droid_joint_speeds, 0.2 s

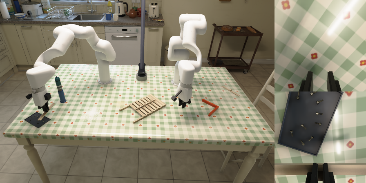R joints -27 31 -3 97 2 52 67, 571 -624 95, 0 0 -100, -99 14 0, 7. L joints -1 4 7 137 -1 40 -47, 483 287 95, 0 0 -100, -80 -59 0, 22. Camera 1507 12 891, -82 -3 -57, -4 100 1

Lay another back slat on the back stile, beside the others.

[0.25, 0.09, 0.12, -0.16, -0.04, 0.04, 0.07, 1.00, -0.28, -0.04, -0.24, 0.02, 0.03, 0.02, -0.57, 0.75]
